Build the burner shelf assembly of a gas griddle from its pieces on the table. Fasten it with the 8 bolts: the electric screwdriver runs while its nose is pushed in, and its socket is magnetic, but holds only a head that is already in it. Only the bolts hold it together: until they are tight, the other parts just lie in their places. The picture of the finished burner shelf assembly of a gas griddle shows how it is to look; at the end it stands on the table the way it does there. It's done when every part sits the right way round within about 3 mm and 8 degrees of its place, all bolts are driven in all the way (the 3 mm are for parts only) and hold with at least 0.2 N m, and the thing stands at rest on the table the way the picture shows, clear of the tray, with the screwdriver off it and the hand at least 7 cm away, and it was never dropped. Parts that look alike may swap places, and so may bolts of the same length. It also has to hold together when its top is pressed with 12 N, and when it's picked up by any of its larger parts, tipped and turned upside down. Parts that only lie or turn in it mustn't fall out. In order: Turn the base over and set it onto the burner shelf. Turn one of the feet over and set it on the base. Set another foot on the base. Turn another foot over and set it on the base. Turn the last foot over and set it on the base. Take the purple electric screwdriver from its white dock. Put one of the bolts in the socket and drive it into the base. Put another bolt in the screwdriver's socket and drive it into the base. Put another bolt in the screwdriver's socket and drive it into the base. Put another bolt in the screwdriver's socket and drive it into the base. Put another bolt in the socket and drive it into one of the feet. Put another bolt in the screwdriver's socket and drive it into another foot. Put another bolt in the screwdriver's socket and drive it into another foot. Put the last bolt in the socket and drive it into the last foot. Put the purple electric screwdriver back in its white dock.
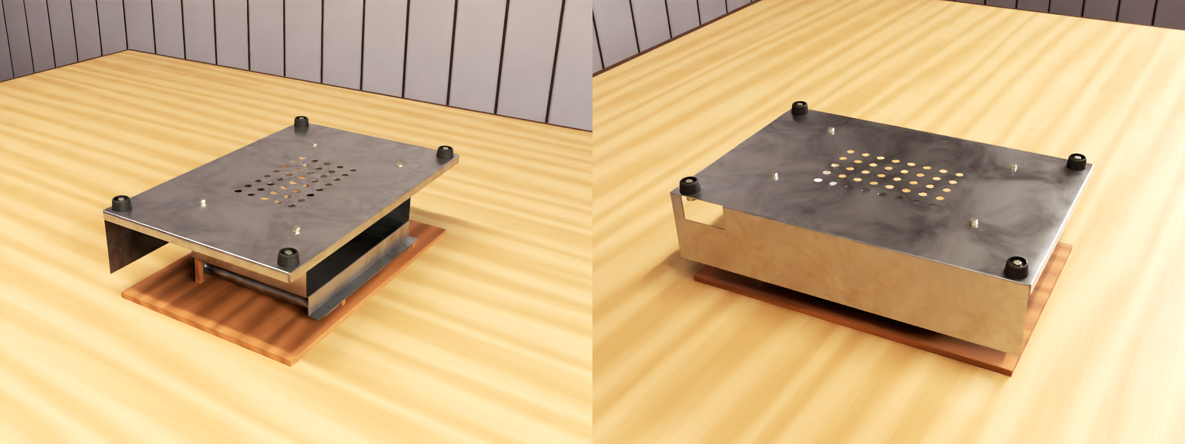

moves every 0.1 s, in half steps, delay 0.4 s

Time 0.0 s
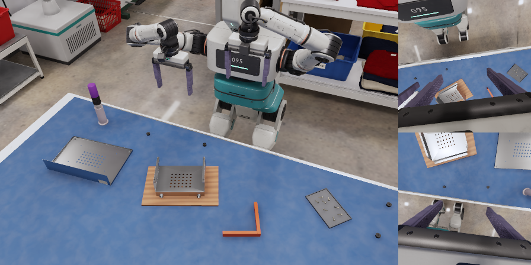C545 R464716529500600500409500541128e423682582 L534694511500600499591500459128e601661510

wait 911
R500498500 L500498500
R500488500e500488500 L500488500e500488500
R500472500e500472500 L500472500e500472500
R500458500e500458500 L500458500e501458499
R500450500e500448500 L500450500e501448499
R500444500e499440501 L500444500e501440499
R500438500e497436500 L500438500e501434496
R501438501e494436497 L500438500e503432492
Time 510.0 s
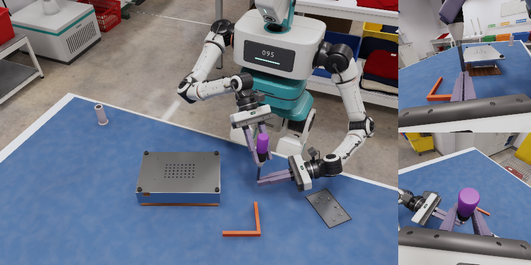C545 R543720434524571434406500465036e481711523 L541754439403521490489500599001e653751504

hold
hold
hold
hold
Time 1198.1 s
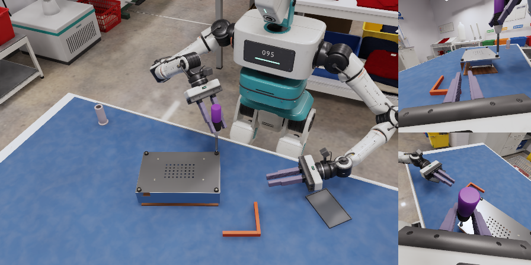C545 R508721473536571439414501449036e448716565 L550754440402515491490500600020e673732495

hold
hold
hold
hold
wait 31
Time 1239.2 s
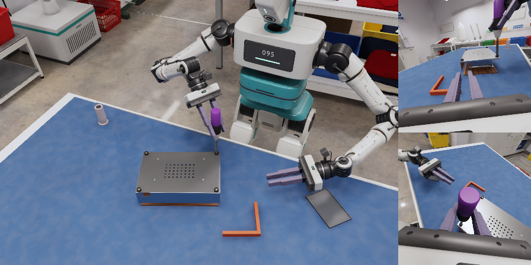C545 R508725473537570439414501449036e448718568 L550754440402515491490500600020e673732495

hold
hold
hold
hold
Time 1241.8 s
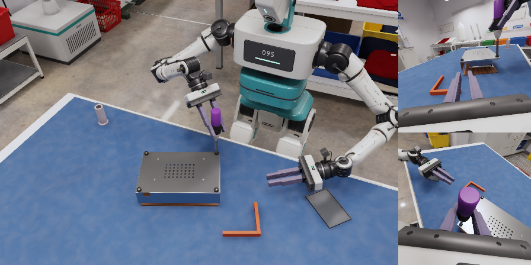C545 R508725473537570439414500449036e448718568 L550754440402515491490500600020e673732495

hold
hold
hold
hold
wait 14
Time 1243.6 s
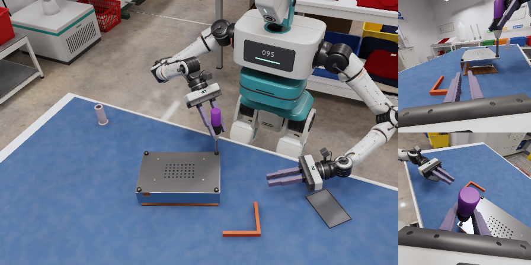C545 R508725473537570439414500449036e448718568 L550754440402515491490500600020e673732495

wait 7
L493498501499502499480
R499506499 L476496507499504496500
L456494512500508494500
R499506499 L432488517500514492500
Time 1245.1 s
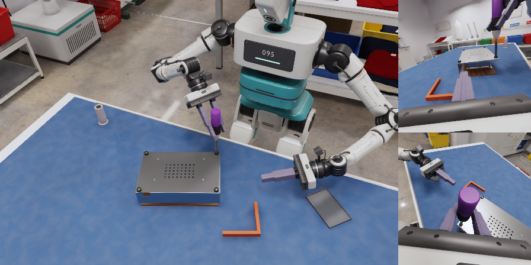C545 R508725473537570439414501449036e448718568 L543752442402518495495501600000e670731491

L409488531500512492500
L406494533500510492500
L412500533499510490500
L426512528499510490500
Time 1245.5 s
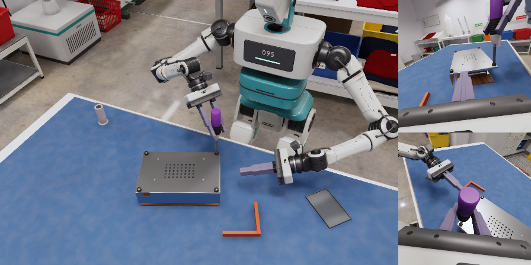C545 R508726473537570439414500449036e448719568 L524748447403525505505501600000e659728477

R497506500 L445522521500508492500
L470528513
R500506500 L490530504
R500506500 L500522500
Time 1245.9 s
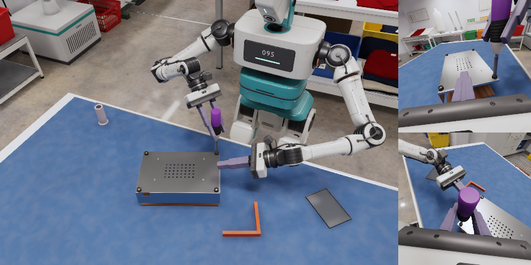C545 R508726473537570439414500449036e448719568 L504747455406532513514501599000e641727467

R500508500 L500512500
L500508500
L500506497
hold
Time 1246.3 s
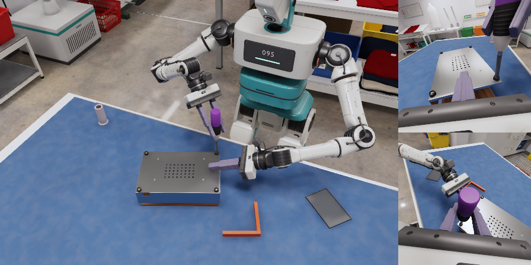C545 R508726473537570438414501449036e448719568 L498753457407535516517500599000e633728466

hold
hold
hold
L500502500
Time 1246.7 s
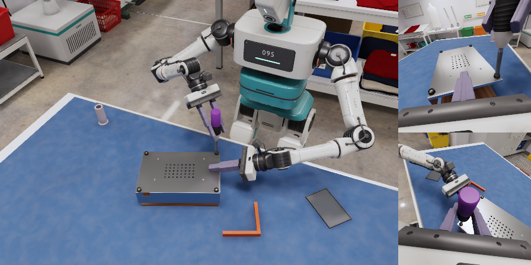C545 R508726473537570438414500449036e448719568 L498755457407534515517500599000e633729467

hold
hold
hold
hold
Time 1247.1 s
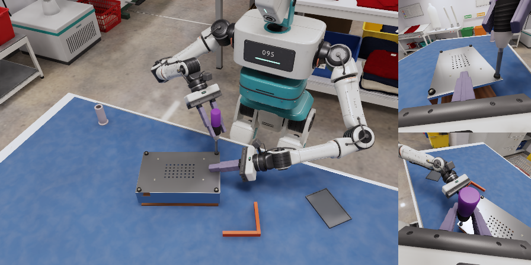C545 R508726473537570438414500449036e448719568 L498755457407534515517500599000e633730467

hold
hold
hold
hold
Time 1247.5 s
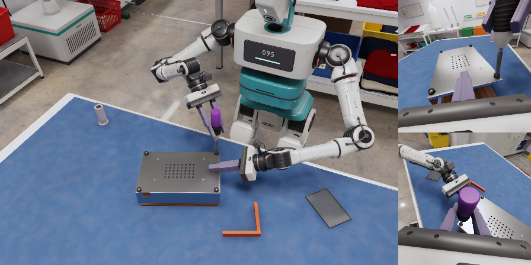C545 R508726473537570438414500449036e448719568 L498755457407534515517500599000e633730467

hold
hold
hold
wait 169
R500504500
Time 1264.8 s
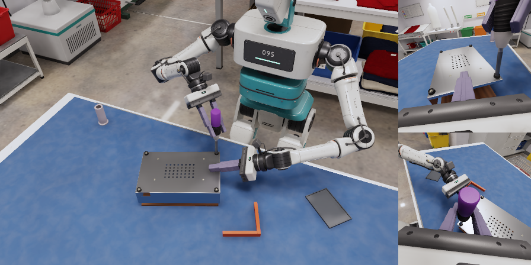C545 R508726473537570438414500449036e448719568 L498755457407534515517500599000e633730467

R500496500
R500488500
R499484501
R499474501
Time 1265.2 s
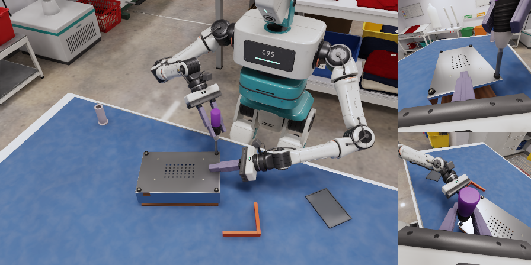C545 R508726473537570438414500449036e448719568 L498755457407534515517500599000e633730467

R500458500
R500456500 L500498500
R494454500496500496500 L503490500
R487446501493500487500 L511476497
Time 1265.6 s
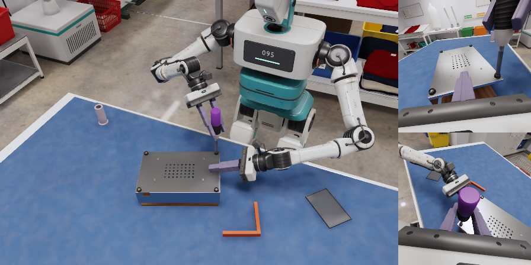C545 R508724473537570439414501449036e448718568 L498755457407534515517500599000e633730467

R469428503489500474500 L534466495
R455414505485502465500 L558466490499500499540
R446414514483504460500 L575474491500500500540
R439420521486508460500 L583482491500502500540
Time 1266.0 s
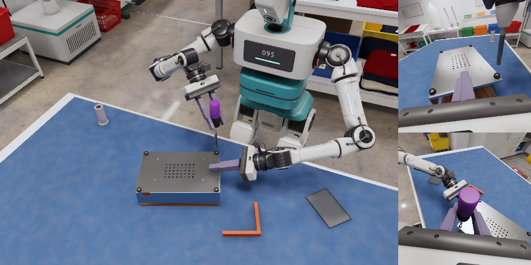C545 R507715473538568438414502449036e447714564 L499753457407534516517500599000e633729467

R433428524490510462500 L588492489500502500540
R429432525493510465500 L589500488501500501540
R428434524495512466500 L589512491501500501540
R425438526496514467500 L583520493500502500521
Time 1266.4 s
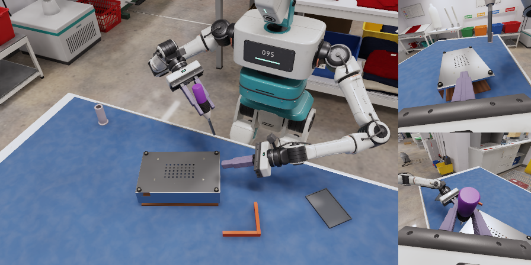C545 R496697476553549431416520450036e445715574 L512747455407535515516501599000e644724467

R419446532497516472500 L567520490
R412454539499518476500 L545516492
R409462542499520482500 L524510496
R412470545499522484500
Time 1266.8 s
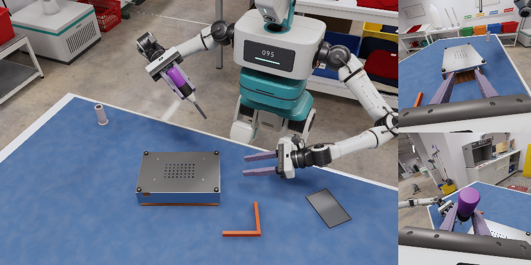C545 R481682481558530424420540455036e444716584 L532748452407535515516500599060e661721473

R413480549501524487500
R413490552503528492500
R413500552504530496500
R412508553507532499500
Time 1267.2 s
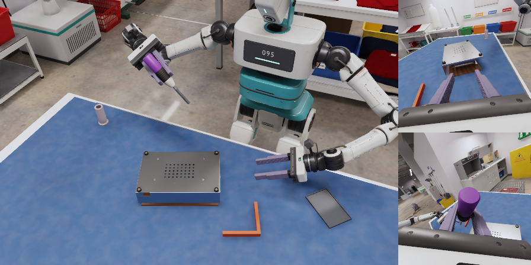C545 R461672490550519416423553466036e444715594 L541751451408535516517500599060e668720478

R409516556508534500500
R409524559511534500500
R408530560516534502500
R409532559518536502500
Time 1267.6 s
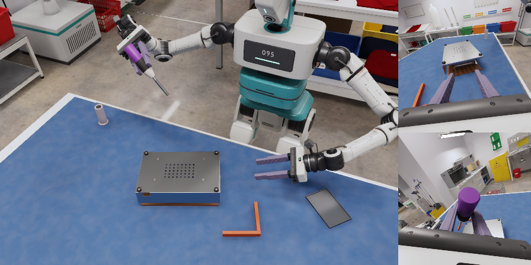C545 R441670501532518407420558484036e446715605 L541751451408535516517500599060e668720478

R412536556521536502500
R412542556524536504500
R409548556527538504500
R409554556531538503500
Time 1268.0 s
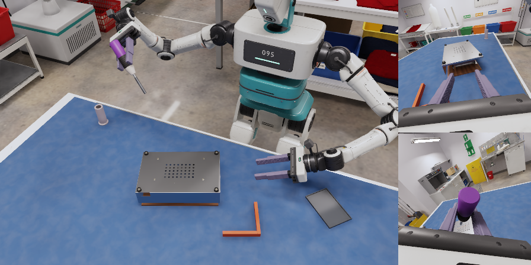C545 R421675514507526404419558510036e449717611 L541751451408535516517500599060e668720478

R411560555534538503500
R412564556537540506500
R416562560537540509500
R419562563538540510500
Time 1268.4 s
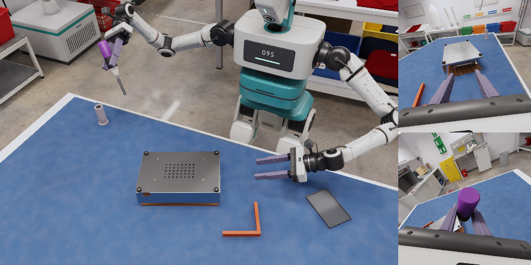C545 R401685526481543412425551541036e450715616 L541751451408535516517500599060e668720478

R422568563540542512500
R426572559540540514500
R436572549534534514500
R453572538528526511500e503492511
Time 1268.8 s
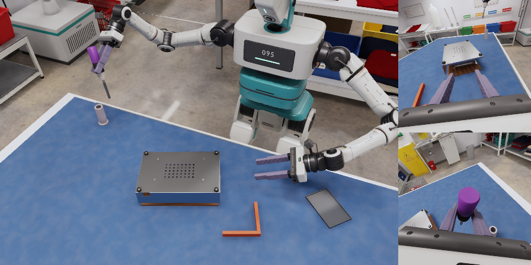C545 R382698539456562435440533573036e450711620 L541751451408535516517500599060e668720478

R477576520517516509500
R494580506
R500584500
R500584500
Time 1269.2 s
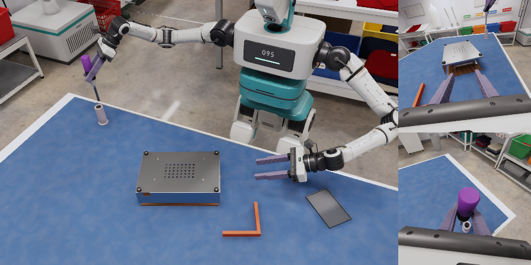C545 R367714550436570468460506592036e450708622 L541751451408535516517500599060e668720478

R500578503e518528507 L500500500
R499566504
R499548501
R500530500
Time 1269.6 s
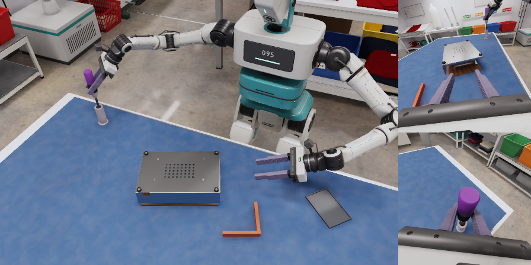C545 R365732552433569474465501594036e453714624 L541751451408535516517500599060e668720478

R500516500
R499508501
hold
R501500499500500500500
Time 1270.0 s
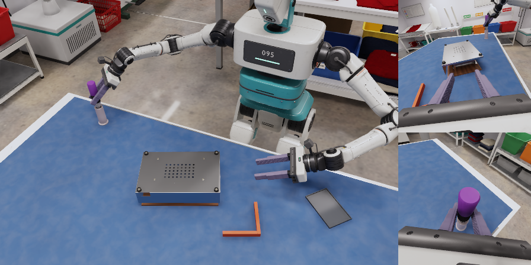C545 R364746552433569474465500593036e457719625 L541751451408535516517500599060e668720478

hold
R499498499
hold
hold
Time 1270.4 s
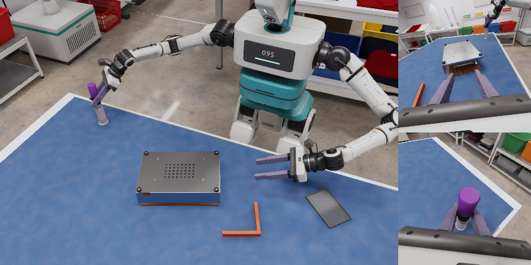C545 R364748552433570474465500594036e457720625 L541751451408535516517500599060e668720478

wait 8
R499498499500500500534
hold
hold
hold
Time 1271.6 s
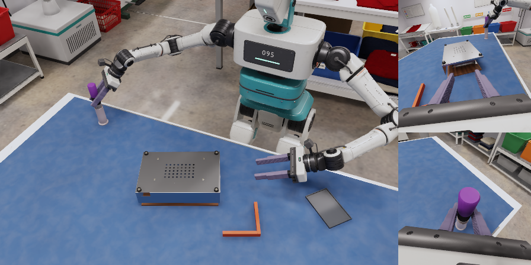C545 R364748552433570475465500594036e457720625 L541751451408535516517500599060e668720478

hold
hold
hold
R508500503
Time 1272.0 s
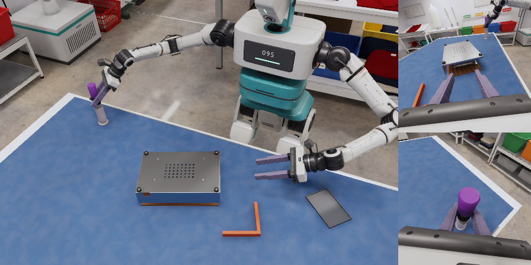C545 R364748552433570475465500594039e457720625 L541751451408535516517500599060e668720478

R520496506
R532486513
R542472517
R549458519500500500500
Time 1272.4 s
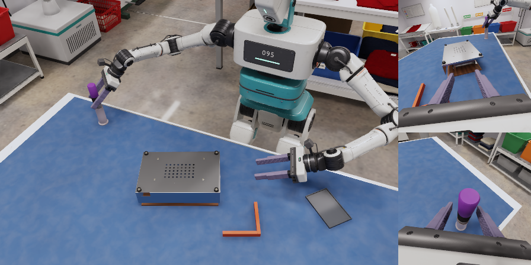C545 R364748552433570475465500594070e457720625 L541751451408535516517500599060e668720478

R549448519
R544452516
R531462511
R517478506
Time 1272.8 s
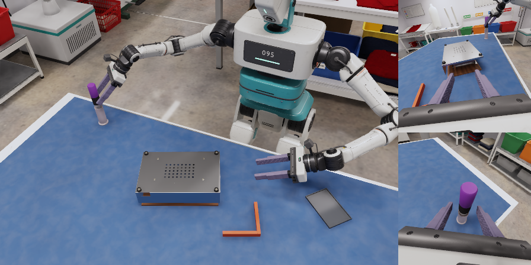C545 R372743555433570474465500594070e460722627 L541751451408535516517500599060e668720478

hold
hold
R500500500
hold
